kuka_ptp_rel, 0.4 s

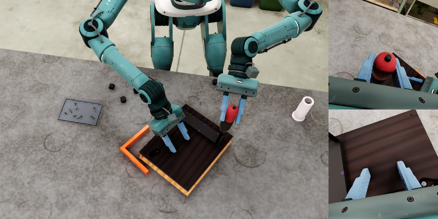R joints 77 35 -85 75 -100 47 0, 649 -135 826, 48 39 -78, 63 -77 0, 56. L joints 90 18 -81 79 -133 57 57, 675 3 1004, 79 -27 -55, -27 -96 8, 33. Torso joints 297. Base. Camera 1154 -239 1830, -54 6 -84, 10 100 0

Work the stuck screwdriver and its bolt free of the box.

R: PTP_REL {A1 0.07, A2 0.05, A3 0.03, A4 0.09, A5 0.00, A6 0.08, A7 0.05}
R: GRIP(56.1)
L: PTP_REL {A1 0.62, A2 1.67, A3 -0.60, A4 1.97, A5 1.64, A6 -0.07, A7 0.60}
L: GRIP(10.5)
